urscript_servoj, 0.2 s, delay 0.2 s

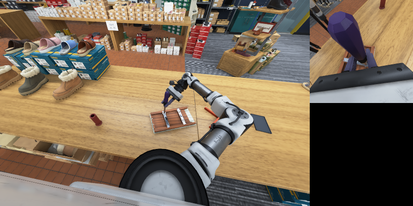R joints 51 84 -98 79 -45 95 74, 702 15 151, -52 58 -63, 73 68 2, 27. Torso joints 669. Base. Head 9 50. Camera 246 12 696, 64 10 -77, 16 -99 0
servoj([0.8927, 1.4666, -1.7032, 1.3868, -0.7806, 1.6516, 1.2890])
rq_move(192)
set_torso([0.669])
set_base([0.000, 0.000, 0.0000])
set_head([0.1565, 0.8715])

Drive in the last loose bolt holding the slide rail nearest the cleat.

servoj([1.0844, 1.4393, -1.6744, 1.6367, -0.8802, 1.4804, 1.1918])
rq_move(255)
